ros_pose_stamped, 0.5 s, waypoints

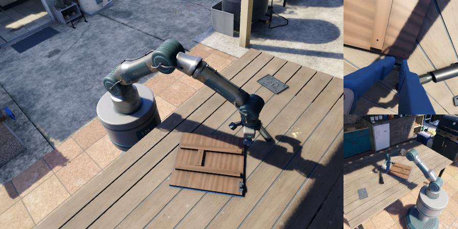R 676 214 808, -9 14 -99, -54 83 17, 16. Base. Camera 1044 -436 1770, -57 40 -72, 69 71 -15
pose: {position: {x: 0.6757, y: 0.2139, z: 0.8082}, orientation: {x: 0.283, y: -0.955, z: -0.081, w: 0.024}}
gripper: {position: 0.0159}
base: {forward: 0.0000, left: 0.0000, turn_left: 0.000}

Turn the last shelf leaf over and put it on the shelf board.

pose: {position: {x: 0.6561, y: 0.1988, z: 0.7956}, orientation: {x: 0.283, y: -0.955, z: -0.083, w: 0.024}}
gripper: {position: 0.0000}
base: {forward: 0.0000, left: -0.0002, turn_left: 0.000}
